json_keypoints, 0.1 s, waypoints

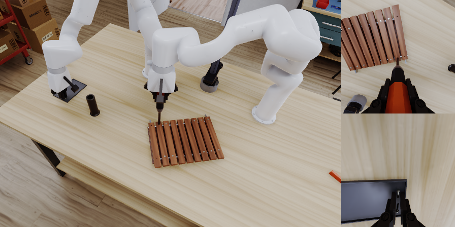R 457 -638 31, 13 -5 -99, 99 -1 13, 9. L 401 -118 233, 0 -1 -100, 40 -92 1, 30. Camera 958 134 887, -59 -21 -78, -42 90 8
{"right": {"points": [441.7, -631.6, 149.4, 443.2, -637.5, 28.7, 471.6, -637.8, 32.4]}, "left": {"points": [401.3, -117.1, 353.3, 410.9, -141.5, 233.4, 390.6, -95.2, 233.1]}}

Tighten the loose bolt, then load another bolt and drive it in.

{"right": {"points": [436.8, -630.3, 147.3, 438.1, -636.4, 26.5, 467.1, -636.8, 30.4]}, "left": {"points": [402.1, -115.5, 345.5, 404.3, -126.6, 225.6, 396.2, -108.4, 225.4]}}
